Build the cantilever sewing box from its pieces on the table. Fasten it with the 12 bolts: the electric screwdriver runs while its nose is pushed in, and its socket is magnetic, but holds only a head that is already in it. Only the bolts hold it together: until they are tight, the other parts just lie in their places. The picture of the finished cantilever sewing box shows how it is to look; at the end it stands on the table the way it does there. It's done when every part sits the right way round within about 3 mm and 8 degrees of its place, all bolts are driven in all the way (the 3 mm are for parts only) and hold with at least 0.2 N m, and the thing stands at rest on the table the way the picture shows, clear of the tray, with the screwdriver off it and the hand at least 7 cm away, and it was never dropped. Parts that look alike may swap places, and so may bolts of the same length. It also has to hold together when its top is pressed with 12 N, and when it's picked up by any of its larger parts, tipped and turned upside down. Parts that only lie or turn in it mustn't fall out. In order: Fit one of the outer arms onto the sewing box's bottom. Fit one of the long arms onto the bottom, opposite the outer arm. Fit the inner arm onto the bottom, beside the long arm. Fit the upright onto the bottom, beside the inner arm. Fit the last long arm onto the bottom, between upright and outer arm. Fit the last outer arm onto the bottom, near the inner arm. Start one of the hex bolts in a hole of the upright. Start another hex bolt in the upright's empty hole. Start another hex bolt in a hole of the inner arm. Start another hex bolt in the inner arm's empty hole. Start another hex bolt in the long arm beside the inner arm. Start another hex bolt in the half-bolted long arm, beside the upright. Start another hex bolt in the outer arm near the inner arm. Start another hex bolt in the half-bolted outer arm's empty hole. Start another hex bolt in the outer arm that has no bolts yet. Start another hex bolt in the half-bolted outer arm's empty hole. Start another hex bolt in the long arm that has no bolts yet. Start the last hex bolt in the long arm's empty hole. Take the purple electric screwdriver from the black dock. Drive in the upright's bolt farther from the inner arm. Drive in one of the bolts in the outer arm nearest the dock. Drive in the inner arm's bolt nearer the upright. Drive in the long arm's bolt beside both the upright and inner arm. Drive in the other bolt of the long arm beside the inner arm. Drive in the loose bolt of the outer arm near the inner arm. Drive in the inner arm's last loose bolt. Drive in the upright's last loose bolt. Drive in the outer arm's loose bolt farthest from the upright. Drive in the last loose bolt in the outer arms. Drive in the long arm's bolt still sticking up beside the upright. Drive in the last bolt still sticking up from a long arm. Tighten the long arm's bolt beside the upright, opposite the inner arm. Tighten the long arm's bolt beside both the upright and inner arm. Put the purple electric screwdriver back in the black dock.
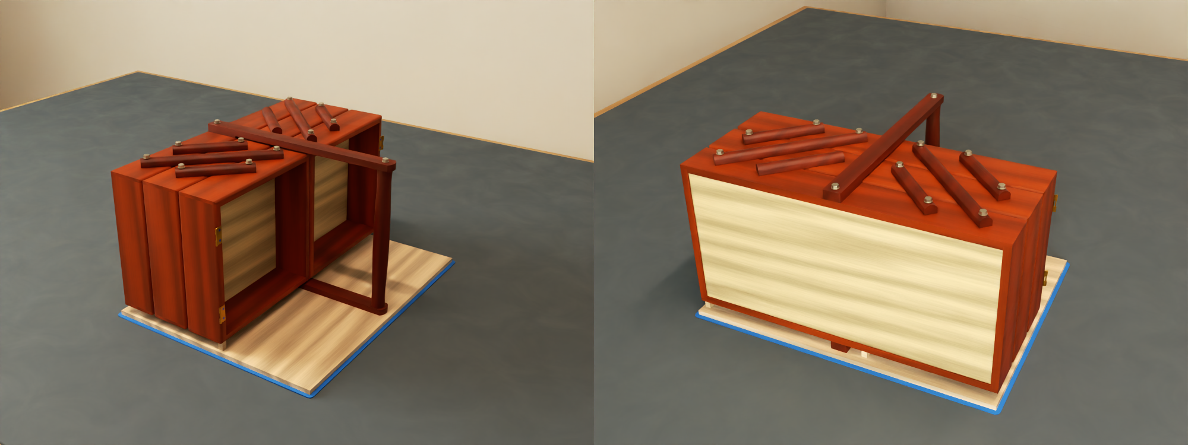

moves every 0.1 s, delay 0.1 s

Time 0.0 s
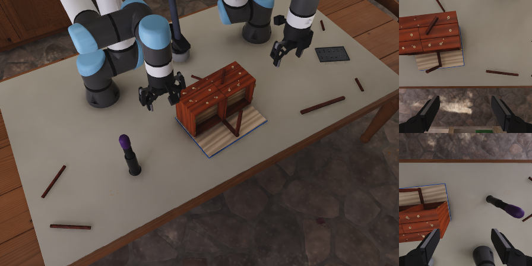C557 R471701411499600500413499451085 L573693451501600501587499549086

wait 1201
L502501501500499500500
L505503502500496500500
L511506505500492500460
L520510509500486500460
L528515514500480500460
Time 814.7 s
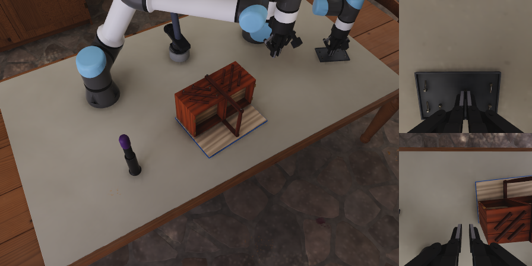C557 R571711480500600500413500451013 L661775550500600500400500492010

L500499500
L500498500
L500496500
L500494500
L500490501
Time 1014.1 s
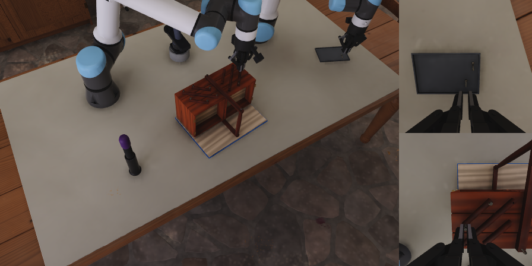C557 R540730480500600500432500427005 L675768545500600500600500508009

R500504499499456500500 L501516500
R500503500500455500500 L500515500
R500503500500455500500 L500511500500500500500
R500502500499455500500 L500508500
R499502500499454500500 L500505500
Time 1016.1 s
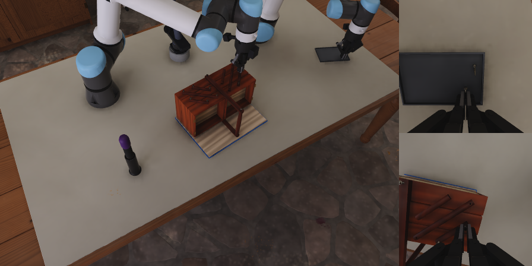C557 R540731480499600500559501581005 L675775545500600501600500508002

R500503499500509499500
R500503499500531500500
R500503499500544500500
R500503499500548500500
R500502499500548500500
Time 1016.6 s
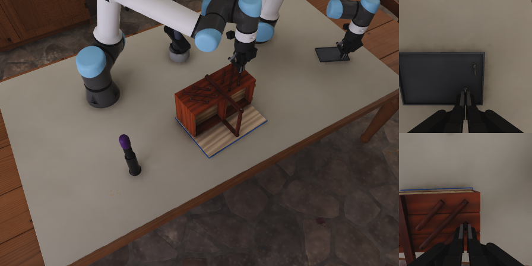C557 R540731480500600501595500532005 L675775545499600501600500508002

R500502499500547501500
R500502499500547501500
R500502500500548500500
R499502500500549500500
R499502500500548500500
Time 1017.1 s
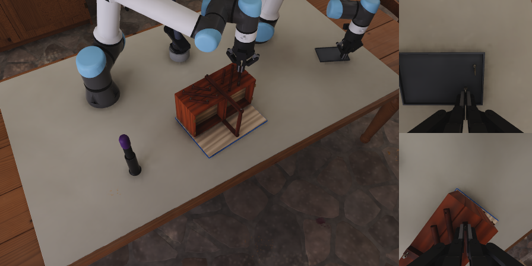C557 R540731480500600500590500456005 L675775545499600501600500508002

R499502500501548501500
R500502500501548501500
R500502500500548501500
R500502500500548501500
R500502500501547500500
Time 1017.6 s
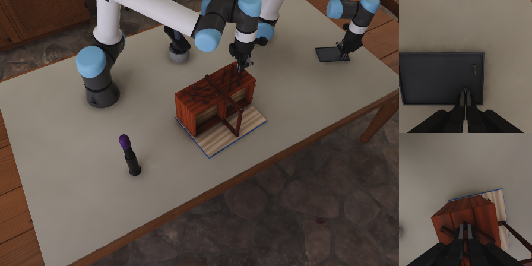C557 R540731480500600500523500403005 L675775545499600501600500508002

R500502500501548500500
R500502500500548500500
R500502500500548500500
R500502500500548500500
R500502500501548500500
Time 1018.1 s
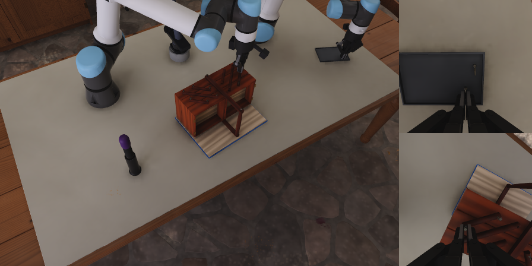C557 R540731480500600499433500425005 L675775545499600501600500508002

R500502500501548500500
R500502500501548501500
R501502500500548501500
R500502500500548500500
R500502500500548500500
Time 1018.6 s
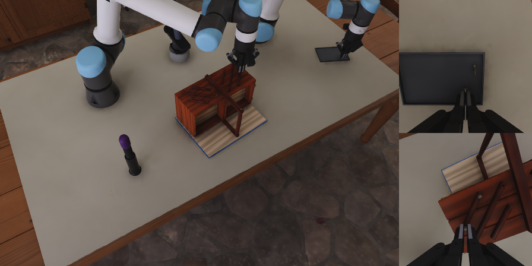C557 R540731480500600499400500495005 L675775545499600501600500508002

R500502499501548500500
R500502499500547500500
R500502500500548500500
R500502500500548500500
R500502499500547500500
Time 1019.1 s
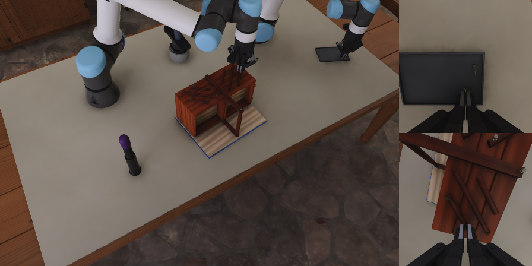C557 R540731480500600500433500574005 L675775545499600501600500508002

R500502499500548500500
R500502499501548500500
R500502499501542500500
R500502499500533501500
R500502500499521501500
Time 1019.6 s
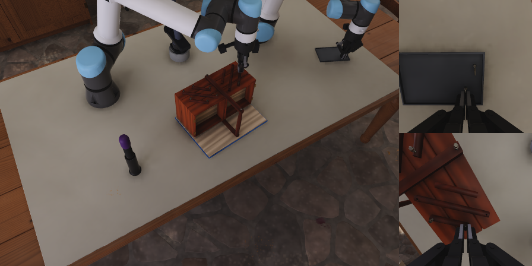C557 R540731480499600500507500600005 L675775545499600501600500508002

R500501500
R500500500
R500499500500501500500
hold
hold
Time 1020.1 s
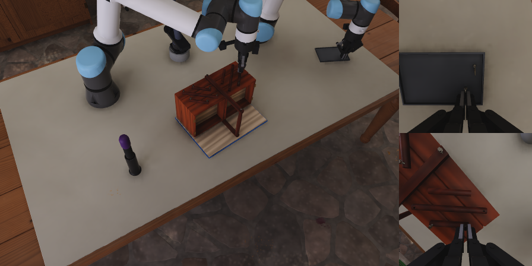C557 R540731480499600500511500599005 L675775545499600501600500508002

hold
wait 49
R500499500500500500514
R500499500500500500507
hold
hold
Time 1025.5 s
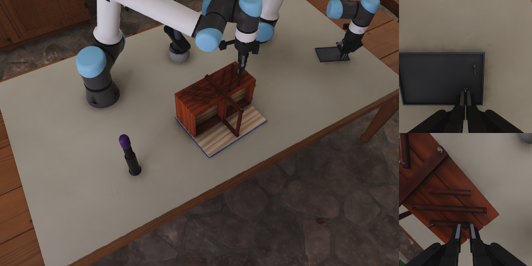C557 R540731480499600500511500599011 L675775545499600501600500508002

R500499500 L500500499
R500497500 L500497499
R500495500 L500493500
R501491500500498500500 L499487500500499501500
R503487500500495500500 L496483497501498502500
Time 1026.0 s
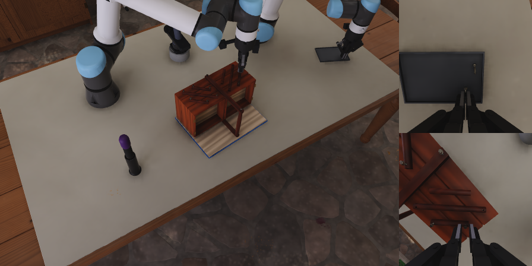C557 R540729480499600500510500599013 L675773545499600500600501508002

R507484500500488500500 L490479493503495504500
R510484500500480500500 L481477489504492508500
R515485500500471500500 L472477484506488512500
R518487500500463500500 L465479479507485515500
R521489500500457500500 L460481476509482518500
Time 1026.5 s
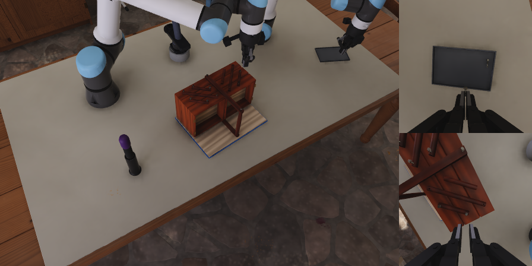C557 R546721480499600500474500597013 L665762539486599507596512524002

R523489500500454500500 L458482475509481519500
R523490500500454500500 L457483475509481520500
R522490501500454500500 L457482475509480520500
R522490500500454499500 L457482474509480520500
R522490500500454499500 L457482473509480520500
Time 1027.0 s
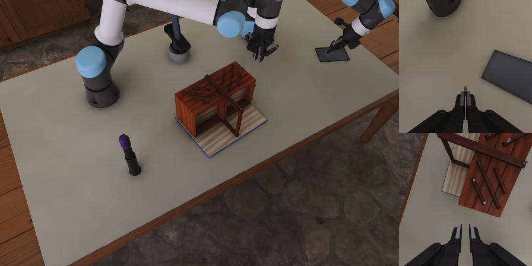C557 R558715480499600499410499543013 L643752526453587512575532558002

R523490500500455500500 L457482473509480520500
R522491500500456500500 L457482473509480520500
R519495500500461500500 L457483473508480520500
R515499500500469499500 L458483473508480519500
R511503500500478499500 L459482472509480519500
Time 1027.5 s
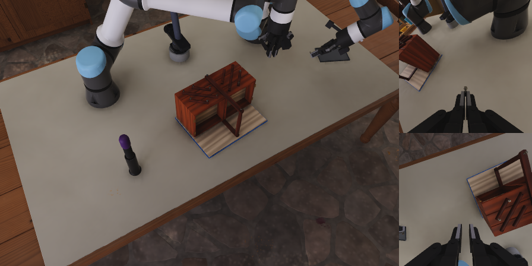C557 R570711480500600500407499462013 L617742510422563501532538587002

R507503500500486500500 L459481472509480519500
R503505500500494500500 L459481472508479519500
R501503500 L458481472509479519500
R500502500 L459482473509480519500
L459483473508480519500
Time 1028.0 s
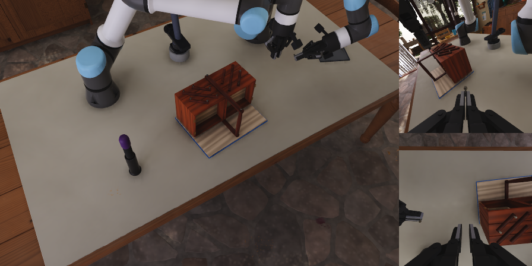C557 R572713480500600500413500451013 L594732495409536480488524596002

L460482473508479519500
L463483475508481517500
L469486479507484514500
L476489483505487512500
L485493489503491508500
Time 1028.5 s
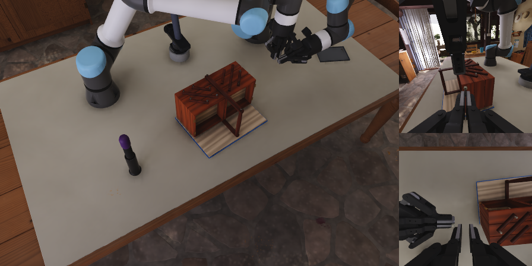C557 R572713480500600500413500451013 L577724484411517457457505590002

L492497494502495504500
L496498497501497502500
hold
hold
hold
